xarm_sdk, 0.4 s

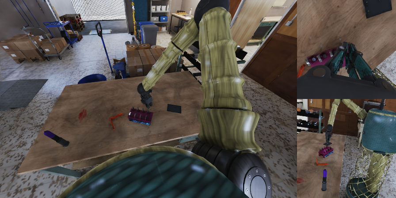R 612 -293 937, 7 -23 -97, -96 -27 0, 6. Base. Head -27 47. Camera 122 -37 1612, 61 -31 -73, -45 -89 0
arm.set_servo_cartesian([612.5, -293.4, 937.1, -179.9, -14.0, -74.1])
arm.set_gripper_position(49)
base.move(0.0, 0.0, 0.0)
head.move(-27.0, 46.9)

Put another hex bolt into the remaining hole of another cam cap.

arm.set_servo_cartesian([628.9, -215.3, 911.4, -180.1, -28.5, -83.0])
